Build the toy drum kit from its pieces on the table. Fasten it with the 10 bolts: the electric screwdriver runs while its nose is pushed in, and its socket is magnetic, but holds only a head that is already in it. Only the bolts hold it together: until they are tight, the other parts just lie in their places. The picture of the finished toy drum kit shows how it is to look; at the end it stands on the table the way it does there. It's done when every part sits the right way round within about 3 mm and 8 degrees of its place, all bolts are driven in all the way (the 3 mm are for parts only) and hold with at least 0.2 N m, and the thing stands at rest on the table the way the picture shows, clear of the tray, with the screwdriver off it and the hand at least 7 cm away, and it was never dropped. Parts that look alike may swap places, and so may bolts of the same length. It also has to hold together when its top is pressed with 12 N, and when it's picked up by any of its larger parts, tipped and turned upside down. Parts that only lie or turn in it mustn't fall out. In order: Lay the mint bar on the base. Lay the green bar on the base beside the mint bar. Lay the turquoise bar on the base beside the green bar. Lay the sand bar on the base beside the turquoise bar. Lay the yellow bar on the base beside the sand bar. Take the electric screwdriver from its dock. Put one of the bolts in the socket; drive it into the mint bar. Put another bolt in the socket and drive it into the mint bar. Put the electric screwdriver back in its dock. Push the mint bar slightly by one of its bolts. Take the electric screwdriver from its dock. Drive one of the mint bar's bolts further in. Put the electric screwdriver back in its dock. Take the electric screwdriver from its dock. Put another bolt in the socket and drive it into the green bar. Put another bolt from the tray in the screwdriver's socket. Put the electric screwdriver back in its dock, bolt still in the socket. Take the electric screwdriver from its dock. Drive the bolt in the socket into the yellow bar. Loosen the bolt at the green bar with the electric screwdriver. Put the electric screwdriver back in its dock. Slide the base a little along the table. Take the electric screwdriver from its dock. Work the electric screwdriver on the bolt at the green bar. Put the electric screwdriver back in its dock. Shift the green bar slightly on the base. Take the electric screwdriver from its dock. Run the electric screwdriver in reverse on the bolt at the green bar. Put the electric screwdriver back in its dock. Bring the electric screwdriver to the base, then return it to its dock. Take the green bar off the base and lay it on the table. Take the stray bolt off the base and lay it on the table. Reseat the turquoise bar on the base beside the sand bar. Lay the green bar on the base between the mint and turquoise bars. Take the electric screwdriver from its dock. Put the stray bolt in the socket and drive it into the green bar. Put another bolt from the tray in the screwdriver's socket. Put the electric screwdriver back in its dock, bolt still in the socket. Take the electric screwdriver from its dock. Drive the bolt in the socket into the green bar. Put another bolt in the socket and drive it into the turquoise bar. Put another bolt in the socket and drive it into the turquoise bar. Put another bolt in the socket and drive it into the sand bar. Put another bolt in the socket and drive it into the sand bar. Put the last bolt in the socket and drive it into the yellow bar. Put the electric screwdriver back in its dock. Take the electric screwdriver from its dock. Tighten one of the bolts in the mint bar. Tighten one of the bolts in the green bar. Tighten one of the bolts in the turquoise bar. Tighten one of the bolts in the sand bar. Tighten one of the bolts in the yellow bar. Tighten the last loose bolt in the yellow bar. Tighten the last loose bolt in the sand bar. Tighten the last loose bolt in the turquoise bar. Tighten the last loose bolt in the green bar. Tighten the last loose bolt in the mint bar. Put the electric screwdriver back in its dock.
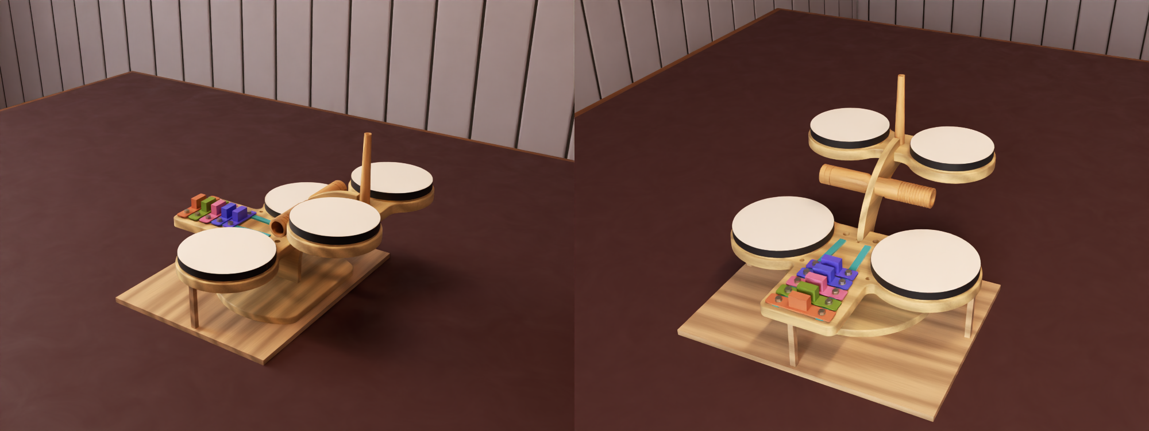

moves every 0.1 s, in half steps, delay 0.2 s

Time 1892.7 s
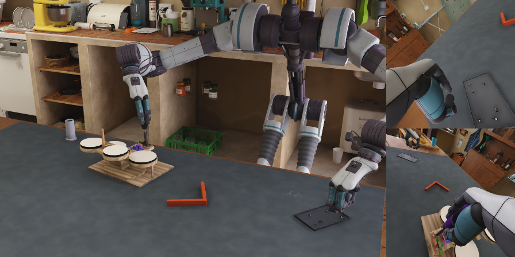C521 R452648657510599503518501402025t522536653i533580654m509582653e450627788 L609678541500600500578500562000t524456634i527428636m509446593e719626626

R502510499
R502512499
hold
hold
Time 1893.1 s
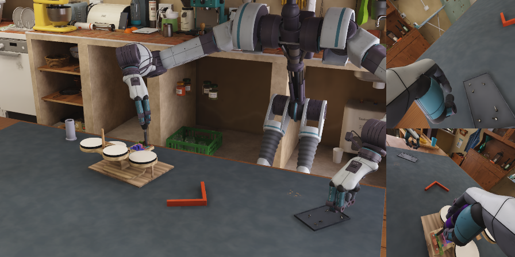C521 R452649657510599503518501402025t519536652i533579654m510583653e451627788 L609678541500600500578500562000t524456634i527428636m509446593e719626626

R502502499t514527492i499493498m498483494
R500498500t517527492i499496498
R500496500t518528492
R501498502t508528491i498491497
